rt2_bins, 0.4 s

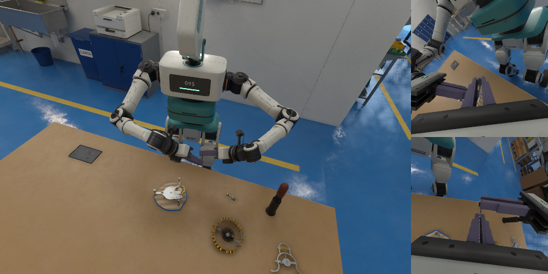R 436 106 179, -30 64 -70, 37 76 54, 4. L 395 119 203, -36 -76 -55, -60 64 -48, 13. Base. Camera 1089 166 954, -73 -5 -68, -13 99 7

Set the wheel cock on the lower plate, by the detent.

0 128 128 128 128 128 128 218 128 128 128 128 128 128 239 128 128 128
